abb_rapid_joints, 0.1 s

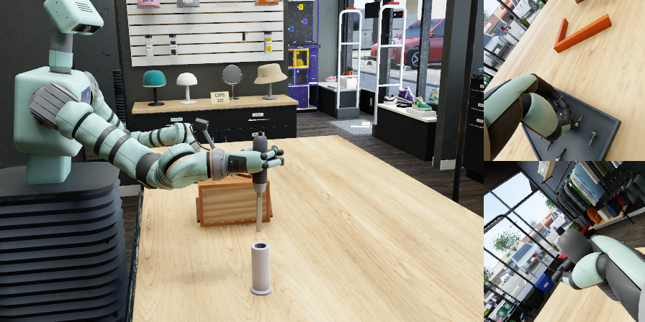R joints 60 23 83 83 63 -88 51, 581 -605 304, 88 48 5, 48 -88 -5, 0, tips 11 45 98, 17 27 97, 5 36 64. L joints 25 37 -23 108 61 -79 32, 489 172 1, -3 -5 -100, -87 50 0, 0, tips 14 -34 91, 16 -45 92, 5 -36 62. Torso joints 210. Base. Camera 354 -1507 543, 16 95 -27, 99 -17 -3
T_ROB_R: MoveAbsJ [60.3,22.7,83.1,83.0,62.8,-88.0,51.2], vmax, fine, tool0;
T_ROB_R: g_MoveTo 0.0;
T_ROB_R: Set_thumb [10.7,44.5,98.0];
T_ROB_R: Set_index [17.1,26.8,96.7];
T_ROB_R: Set_middle [5.1,36.4,64.1];
T_ROB_L: MoveAbsJ [25.3,36.7,-23.4,108.2,60.9,-79.0,31.7], vmax, fine, tool0;
T_ROB_L: g_MoveTo 0.0;
T_ROB_L: Set_thumb [14.2,-33.9,90.5];
T_ROB_L: Set_index [15.6,-44.8,92.1];
T_ROB_L: Set_middle [5.4,-36.4,62.0];
Set_torso [209.9];
Set_base [0.0,0.0,0.0];

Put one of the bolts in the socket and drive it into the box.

T_ROB_R: MoveAbsJ [60.3,22.8,83.0,83.1,62.5,-88.1,51.4], vmax, fine, tool0;
T_ROB_R: Set_thumb [18.7,58.5,91.0];
T_ROB_R: Set_index [19.1,16.2,89.1];
T_ROB_R: Set_middle [5.2,35.9,61.7];
T_ROB_L: MoveAbsJ [25.2,36.7,-23.4,107.9,60.8,-78.7,31.4], vmax, fine, tool0;
T_ROB_L: Set_thumb [15.2,-33.7,90.2];
T_ROB_L: Set_index [15.6,-44.1,90.9];
T_ROB_L: Set_middle [5.4,-36.4,61.0];
Set_base [0.0,0.2,0.0];
